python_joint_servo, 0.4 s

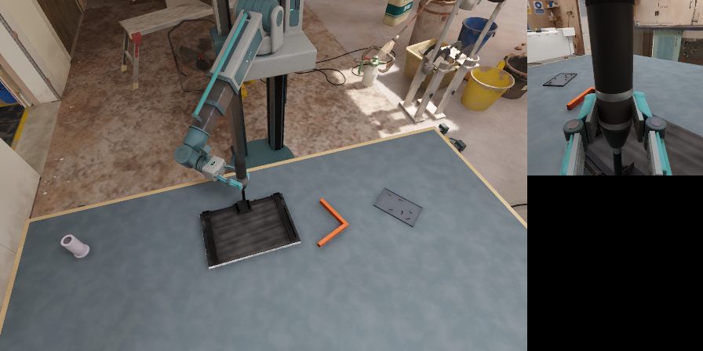R joints 43 64 77 77 92 -89 64, 614 -218 162, 71 71 2, 71 -71 0, 34. Torso joints 690. Base. Camera 1177 -277 909, -59 14 -79, 27 96 -3
arm.servo_j([0.756, 1.124, 0.077, 0.077, 1.604, -1.557, 1.121])
arm.gripper.move(0.034)
torso.move(0.690)
base.move(0.000, 0.000, 0.000)

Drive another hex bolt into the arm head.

arm.servo_j([0.757, 1.123, 0.077, 0.077, 1.606, -1.559, 1.120])
arm.gripper.move(0.000)
